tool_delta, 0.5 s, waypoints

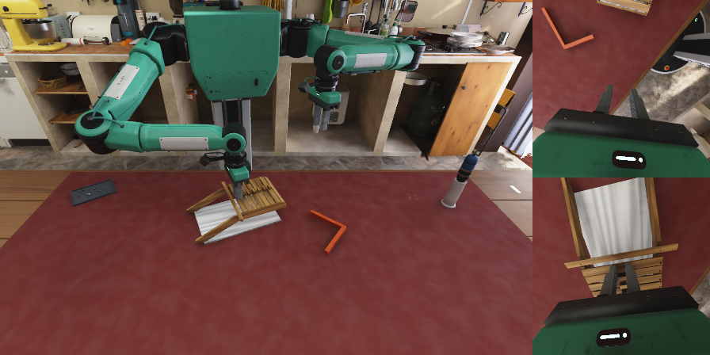R -90 600 716, 0 100 0, -40 0 92, 17. L 185 421 868, -1 100 0, -42 0 91, 32. Base. Camera 700, 0 60 80, 100 -1 0

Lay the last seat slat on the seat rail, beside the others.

R500499502500500500492 L500500500500500500500 B500500500
